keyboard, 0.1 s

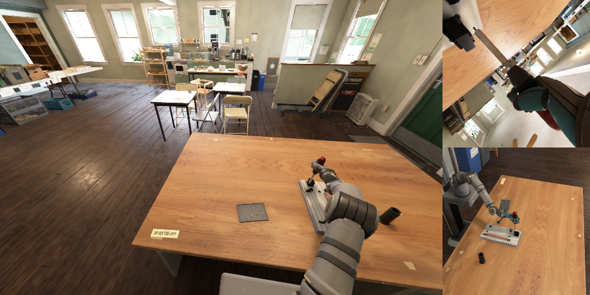R 554 548 605, 72 6 69, -69 10 72, 0, tips 31 55 85, 17 30 60, 5 29 60. Base. Camera 732, 0 60 80, 100 0 0

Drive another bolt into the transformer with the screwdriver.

> f3
